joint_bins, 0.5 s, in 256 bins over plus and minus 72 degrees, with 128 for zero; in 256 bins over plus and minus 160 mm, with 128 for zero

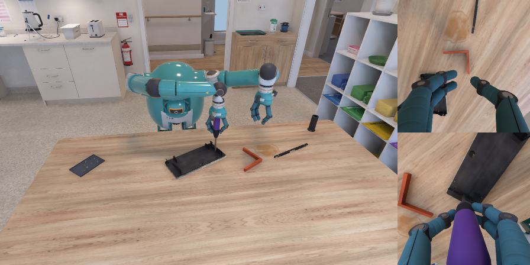R joints 137 11 -81 66 110 -89 -156, 425 192 916, -4 0 -100, -50 -86 2, 24, tips 0 -20 144, 12 22 146, -12 20 145. L joints 114 86 -57 86 -79 112 54, 522 379 1022, 0 0 -100, 91 41 0, 24, tips 0 21 145, 12 -20 147, -12 -20 147. Torso joints 363. Base. Camera 1442 -44 1586, -83 12 -55, 14 99 0

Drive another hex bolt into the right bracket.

127 128 128 129 127 129 128 19 128 128 128 128 128 128 128 128 128 128 128 128 128 128 128 128 49 128 128 128 128 128 128 128 128 128 128 128 128 128
